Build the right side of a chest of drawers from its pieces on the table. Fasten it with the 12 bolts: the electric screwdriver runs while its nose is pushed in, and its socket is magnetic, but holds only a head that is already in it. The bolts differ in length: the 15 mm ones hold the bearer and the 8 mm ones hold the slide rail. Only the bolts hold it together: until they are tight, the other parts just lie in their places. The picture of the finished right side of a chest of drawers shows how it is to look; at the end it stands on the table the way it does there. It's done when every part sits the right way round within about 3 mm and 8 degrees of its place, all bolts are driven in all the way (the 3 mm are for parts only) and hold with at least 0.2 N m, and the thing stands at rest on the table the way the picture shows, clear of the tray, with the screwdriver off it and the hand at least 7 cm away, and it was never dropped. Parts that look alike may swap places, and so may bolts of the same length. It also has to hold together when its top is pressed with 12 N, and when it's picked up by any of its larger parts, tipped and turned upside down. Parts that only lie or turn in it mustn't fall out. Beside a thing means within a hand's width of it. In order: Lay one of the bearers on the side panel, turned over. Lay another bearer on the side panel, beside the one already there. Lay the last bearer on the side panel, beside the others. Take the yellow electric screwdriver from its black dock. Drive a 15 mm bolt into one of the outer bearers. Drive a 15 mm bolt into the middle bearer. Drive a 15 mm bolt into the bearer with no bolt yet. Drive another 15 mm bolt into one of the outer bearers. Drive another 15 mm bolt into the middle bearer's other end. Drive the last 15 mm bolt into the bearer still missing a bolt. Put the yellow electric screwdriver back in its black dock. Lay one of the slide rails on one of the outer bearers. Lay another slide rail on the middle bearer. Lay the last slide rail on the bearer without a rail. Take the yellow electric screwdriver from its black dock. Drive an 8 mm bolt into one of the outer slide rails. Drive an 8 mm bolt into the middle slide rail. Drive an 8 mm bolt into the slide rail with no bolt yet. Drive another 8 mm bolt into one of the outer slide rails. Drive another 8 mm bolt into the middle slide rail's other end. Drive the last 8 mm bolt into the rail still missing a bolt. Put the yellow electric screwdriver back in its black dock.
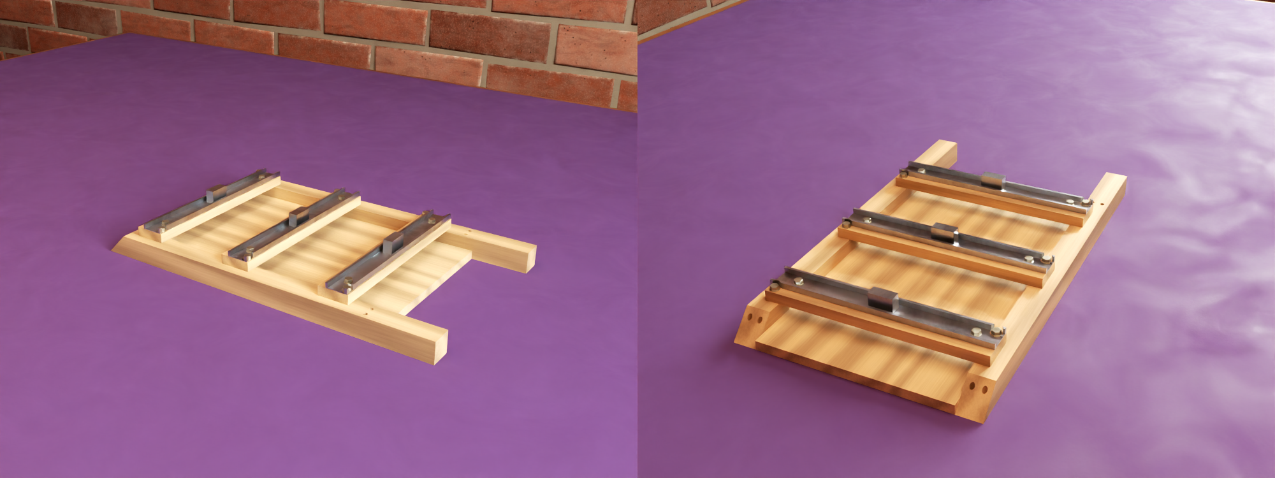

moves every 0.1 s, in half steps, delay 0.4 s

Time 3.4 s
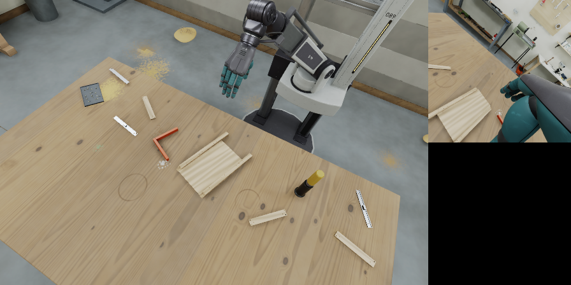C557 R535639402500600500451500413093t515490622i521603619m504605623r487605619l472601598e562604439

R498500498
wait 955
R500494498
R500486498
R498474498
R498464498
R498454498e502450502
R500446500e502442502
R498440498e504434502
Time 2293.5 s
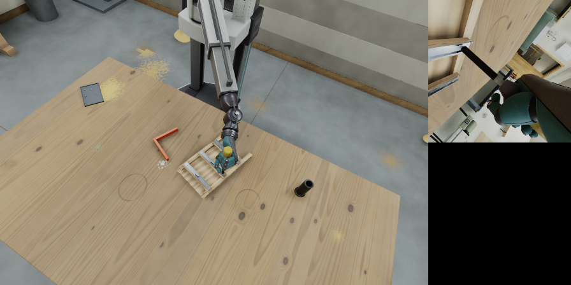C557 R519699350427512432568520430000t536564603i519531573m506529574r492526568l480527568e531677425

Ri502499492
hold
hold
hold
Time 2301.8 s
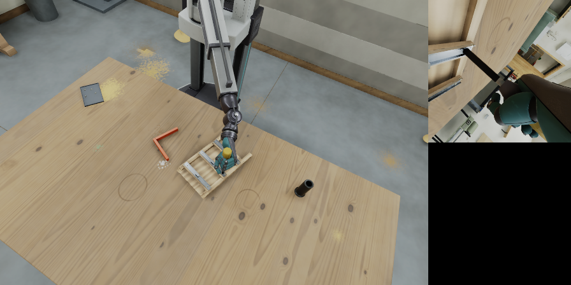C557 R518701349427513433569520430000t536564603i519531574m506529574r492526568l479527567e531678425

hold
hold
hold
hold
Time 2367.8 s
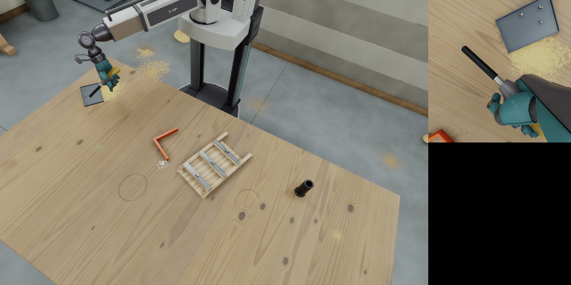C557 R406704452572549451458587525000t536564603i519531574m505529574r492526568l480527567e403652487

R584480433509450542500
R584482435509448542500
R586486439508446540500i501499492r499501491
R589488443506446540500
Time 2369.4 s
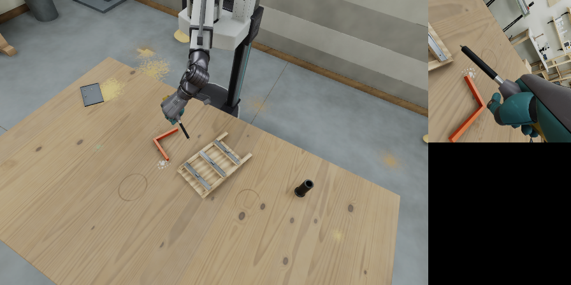C557 R476695403470593522443501418000t536564602i519531574m505529574r491526568l480528567e504645442

R577494453502444538500
R575496455502444538500t499501500i500499492
R575498455502444538500
R572498458500446538500
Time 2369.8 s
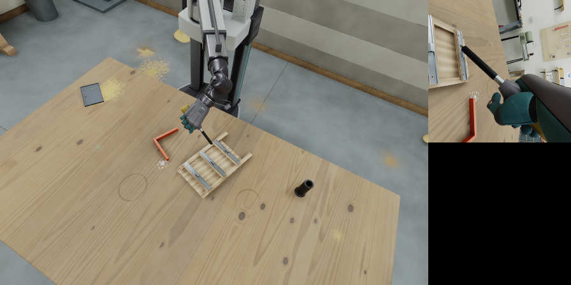C557 R493694392439579506481493402000t536564602i519531574m505529574r492526568l480528567e522651441

R570498458500446538500t498502499
R566496458498446538500l502500484
R566498458498444540500t498503499
R564498458498446538500
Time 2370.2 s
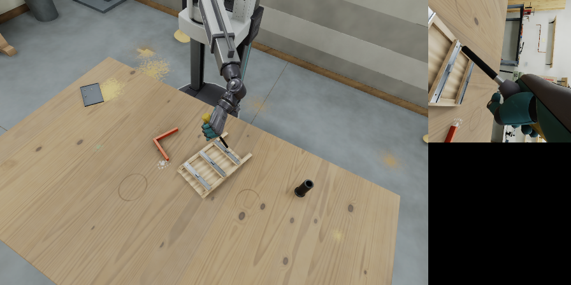C557 R509692382421558479523496403000t536564603i519531573m505529574r492526568l480528567e533657443

R562498458496448538500i501500492
R552504461496454534500t499502499
R542514467498462528500t499501499
R529524476499472518500
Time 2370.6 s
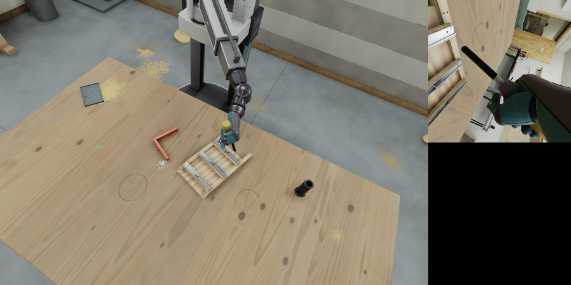C557 R524691372422533447558508419000t536564603i519531574m505529574r492526568l480527567e539663443

R513532483499482510500
R501528490
R498514496t498502499l503501485
R496504500i502499493
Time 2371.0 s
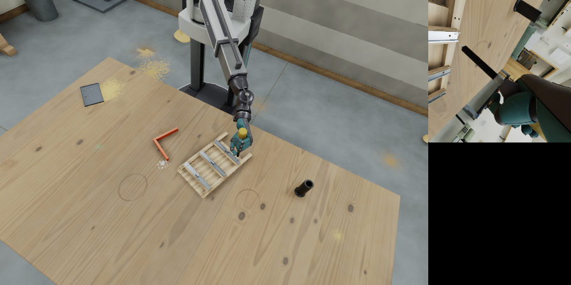C557 R535693364434515426575521437000t536564603i519532573m505529574r492526568l480527567e540669440

Rt498503499
Rt497503499
hold
hold
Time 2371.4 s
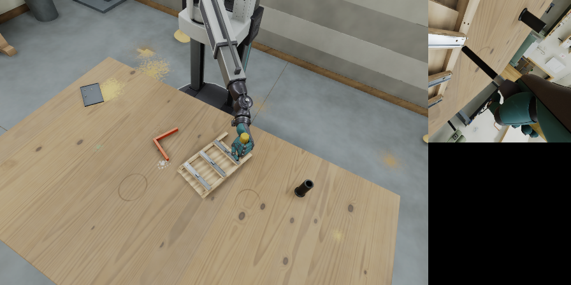C557 R536696363436513424577522440000t536564602i519532573m505529574r492526568l480528567e540673439

Rt499502499r501501492
Rt499501499
Ri501499492
Rr500501492
Rt498502499
hold
Rt497503499
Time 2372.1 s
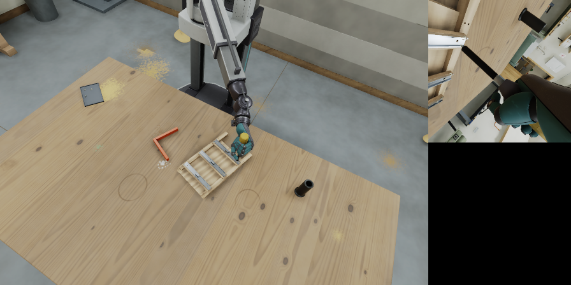C557 R536696363436513424577522440000t536564602i519532574m505529574r492526568l480528567e540673439

hold
Rr499501492
Rt497503499
Rt498502499
Rt499501499
hold
Ri500499492
hold
Rt498502500
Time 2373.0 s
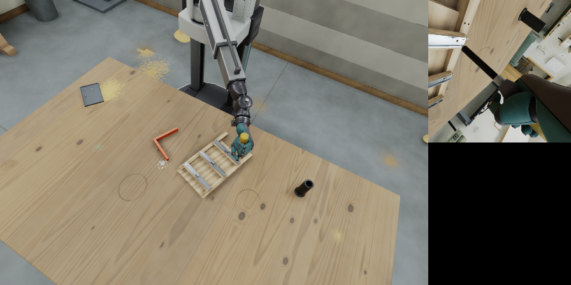C557 R536696363436513424577522440000t535564602i519532573m505529574r491526568l480528567e540673439

hold
Rt498503499
Ri501499493
Rt498502499l502500485
Rt499501499
Rr500500492
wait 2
Rt498502499
hold
Rt498503499l503501485
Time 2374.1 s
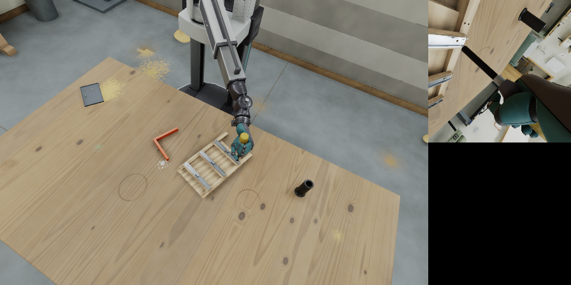C557 R536696363436513424577522440000t536564602i519532573m505529574r491526568l480527567e540673439

Ri502499493
Rr500501493
Rt498502499
Rt499501499
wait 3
Rt498502499
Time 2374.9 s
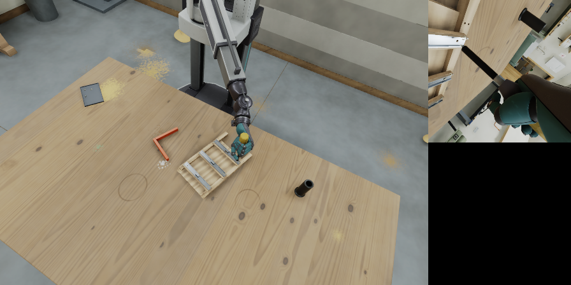C557 R536696363436513424577522440000t536564602i519531574m505529574r492526568l480528567e540673439

Rt497503499i501499492
hold
hold
Rt497503499i500499493
hold
hold
Rt499501499
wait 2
Rl502501485
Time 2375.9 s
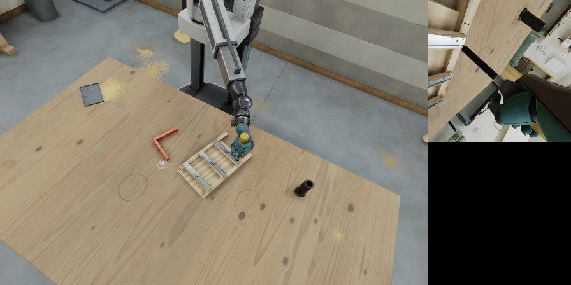C557 R536696363436513424577522440000t535564602i519532574m505529574r492526568l480528567e540673439

hold
Ri501498492
Rt499502500
hold
Rt498503499
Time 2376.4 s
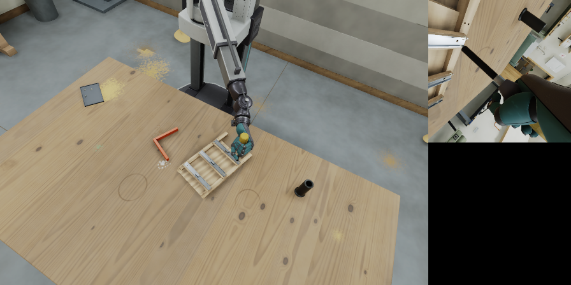C557 R536696363436513424577522440000t535564602i519532574m505529574r492526568l480528567e540673439

Rt498503499i502499493
Rt499502499
hold
hold
hold
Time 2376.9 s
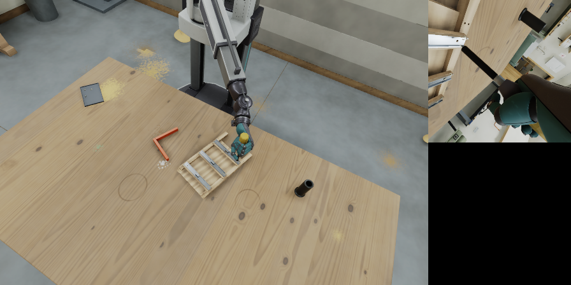C557 R536696363436513424577522440000t536564603i519531574m505529574r492526568l480528567e540673439

Ri501499492
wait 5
Ri500499492
hold
hold
Rt498502499
hold
Ri501500492
hold
hold
hold
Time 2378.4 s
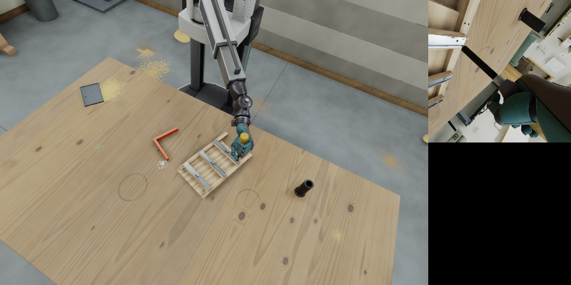C557 R536696363436513424577522440000t536564603i519532573m505529574r492526568l480528567e540673439

hold
Rt498502498
Rt497503498l503501485
hold
hold
Rt498502499
Rt499501500
Ri501499493
hold
hold
Rl502501485
Rt498502499
hold
Rt498503499
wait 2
Rt499502499
Rt499501499
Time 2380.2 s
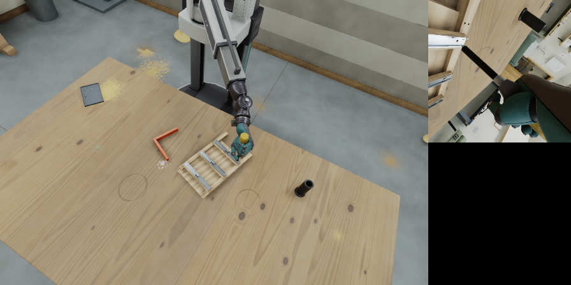C557 R536696363436513424577522440000t535564602i519532574m505529574r492526568l480528567e540673439

hold
hold
Ri502499493
Rt498502499
hold
Rt497503499
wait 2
Ri501499492
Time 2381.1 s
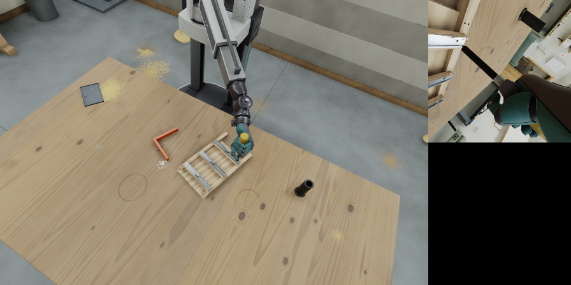C557 R536696363436513424577522440000t536564602i519532574m505529574r492526568l480528567e540673439

Rt497504498
hold
Rt498502499
Rt499501499
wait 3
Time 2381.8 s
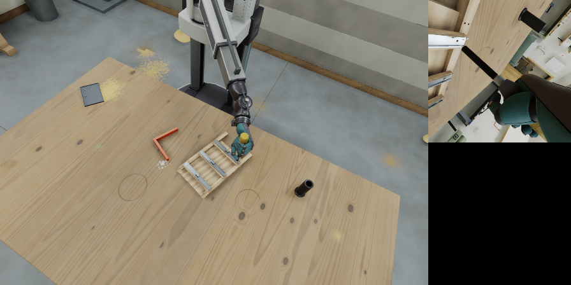C557 R536696363436513424577522440000t536564602i519532574m505529574r492526568l480528567e540673439

hold
Ri501499492
Rt498502499
Rt497503499
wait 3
Rt499501499
Ri500498492
hold
hold
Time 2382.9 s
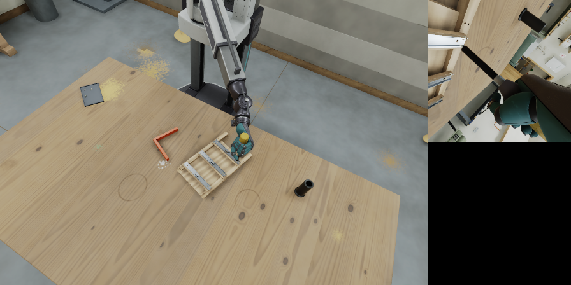C557 R536696363436513424577522440000t536564602i519531573m505529574r492526568l480528567e540673439

hold
Rt498502500
Rt498503500
Ri501499492
hold
Rt499502499
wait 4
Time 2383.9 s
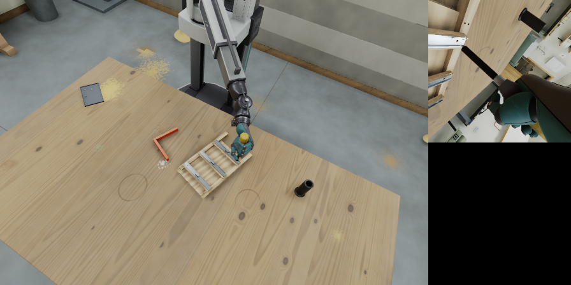C557 R536696363436513424577522440000t536564603i519531573m505529574r492526568l480528567e540673439

hold
Ri502500493
hold
hold
Rt498502498
hold
hold
Rt497503498i501499492
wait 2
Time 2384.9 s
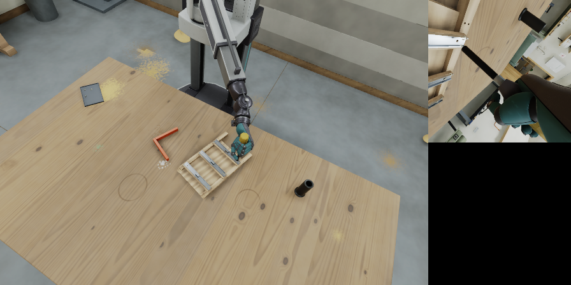C557 R536696363436513424577522440000t536564602i519532574m505529574r492526568l480528567e540673439

Rt497503499
hold
hold
Rt499501500i501499492
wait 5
Rt498502499
hold
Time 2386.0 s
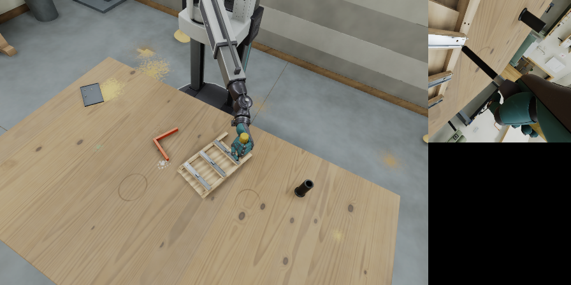C557 R536696363436513424577522440000t535564603i519532574m505529574r492526568l480528567e540673439

Rt497503499i500499492
hold
hold
Rt499502499
Rt500501499
Ri501499492
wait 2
Rt498502499
Ri501499492
hold
Rt498503499
Rt497503499
hold
Rt498502499
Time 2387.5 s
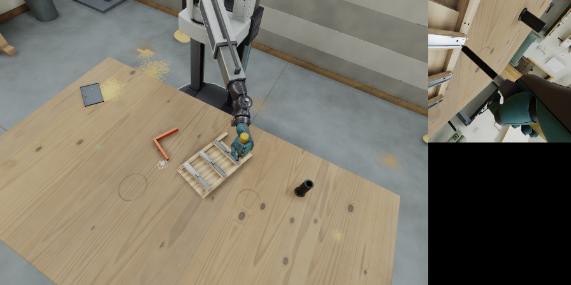C557 R536696363436513424577522440000t536564602i519532573m505529574r492526568l480528567e540673439

Rt499501499i502498492
hold
hold
hold
Ri501499492
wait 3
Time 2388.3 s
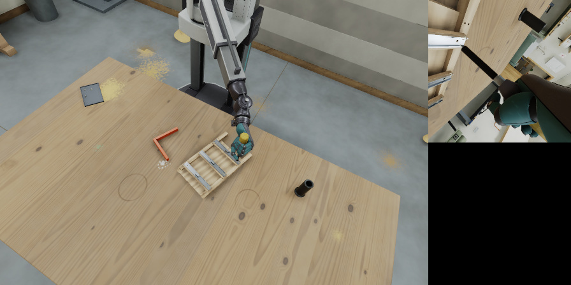C557 R536696363436513424577522440000t536564602i519531574m505529574r492526568l480528567e540673439

Rt498502499
Rt498503499
hold
Rt497503499
Rt497503499
Rt498502499
hold
Rt499501499
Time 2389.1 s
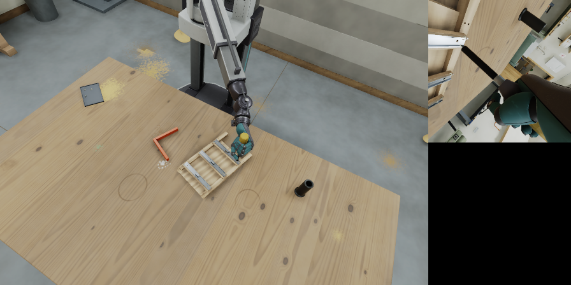C557 R536696363436513424577522440000t535564603i519531574m505529574r492526568l480528567e540673439

hold
hold
Rt498502499i500500492
Rt498503499
hold
Rt498503499
Rt498502499
Rt499501499i501499492
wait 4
Rt498502500
hold
hold
